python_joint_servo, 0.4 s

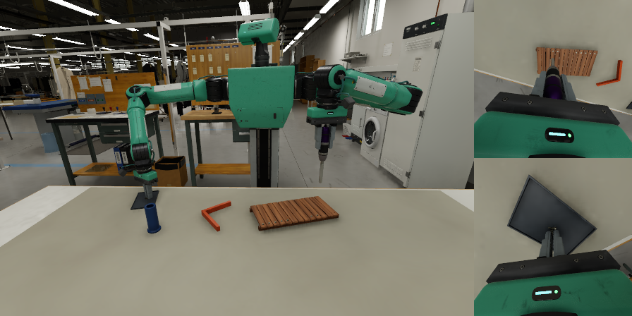R joints 85 72 -120 102 -100 57 56, 480 -477 16, 0 0 -100, -40 -92 0, 4. L joints 80 50 -69 109 88 -104 74, 550 248 293, 0 0 -100, 27 -96 0, 29. Torso joints 653. Base. Camera 1316 118 515, -92 -20 -33, -19 98 -4
right.servo_j([1.486, 1.264, -2.089, 1.775, -1.739, 0.986, 0.982])
right.gripper.move(0.004)
left.servo_j([1.393, 0.868, -1.208, 1.911, 1.529, -1.819, 1.294])
left.gripper.move(0.029)
torso.move(0.653)
base.move(0.000, 0.000, 0.000)

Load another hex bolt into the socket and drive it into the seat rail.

right.servo_j([1.482, 1.261, -2.088, 1.771, -1.739, 0.983, 0.981])
right.gripper.move(0.014)
left.servo_j([1.394, 0.867, -1.207, 1.911, 1.530, -1.820, 1.294])
left.gripper.move(0.000)
